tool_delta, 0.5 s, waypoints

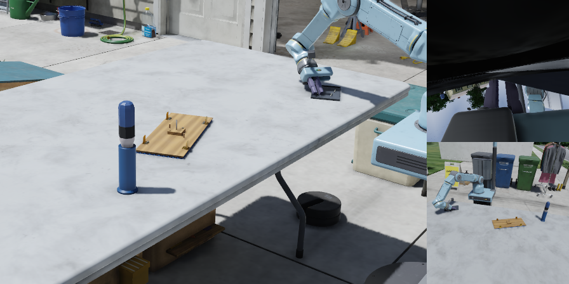R 368 663 2160, 23 57 -79, 96 0 28, 11. Base. Camera 680, 1 37 93, 100 -4 0

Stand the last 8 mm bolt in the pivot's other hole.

R500500500500500500489
